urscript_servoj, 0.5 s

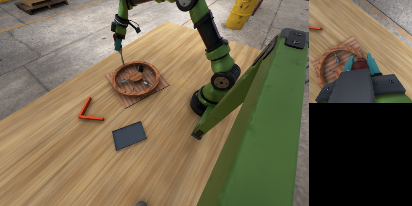R joints 1 41 2 66 2 67 -77, 592 70 171, 28 32 -90, 76 -65 1, 39. Camera 23 444 534, 34 -44 -83, -79 -61 0
servoj([0.0234, 0.7181, 0.0411, 1.1451, 0.0327, 1.1780, -1.3409])
rq_move(148)

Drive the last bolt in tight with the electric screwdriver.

servoj([0.0240, 0.7278, 0.0447, 1.1658, 0.0428, 1.1503, -1.3388])
rq_move(175)
